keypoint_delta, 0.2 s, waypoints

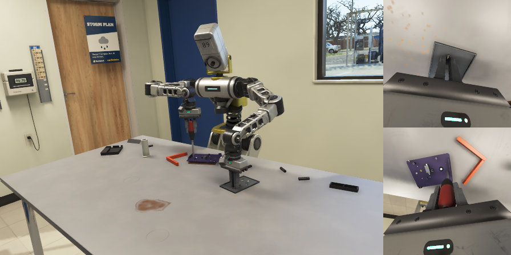R -33 381 1554, -1 100 -1, -96 0 29, 30. L 137 534 1152, 0 100 0, -64 0 77, 9. Base. Camera 549, -2 23 97, 100 9 0

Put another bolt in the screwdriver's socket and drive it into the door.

R500501500490500503509500497 L500501500497500503503500497 B500500500
